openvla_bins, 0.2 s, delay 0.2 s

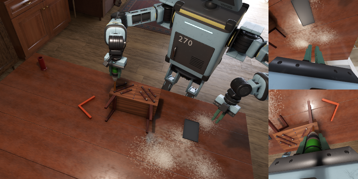R -108 -84 1065, -9 68 73, -95 -27 13, 37. L 418 154 968, -34 80 50, 68 58 -46, 12. Base. Camera 1019, 9 -68 -73

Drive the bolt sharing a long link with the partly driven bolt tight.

127 129 128 128 128 128 0 128 128 128 128 128 128 28 128 128 128
